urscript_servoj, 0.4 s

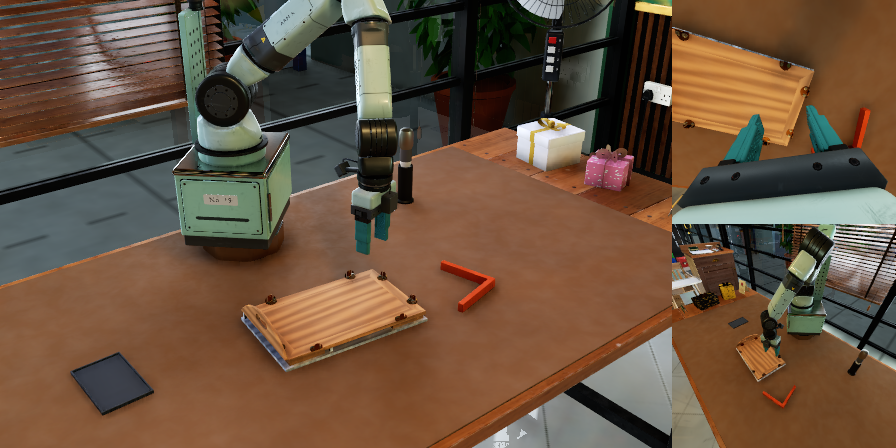R joints -3 43 -39 124 -128 -33 130, 335 -212 137, -3 2 -100, 43 90 0, 60. Camera 485 -1601 875, -14 88 -45, 99 15 -2
servoj([-0.0535, 0.7587, -0.6734, 2.1676, -2.2349, -0.5725, 2.2724])
rq_move(91)

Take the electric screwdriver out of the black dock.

servoj([-0.2817, 0.6808, -0.6751, 2.1777, -2.3540, -0.5848, 2.2916])
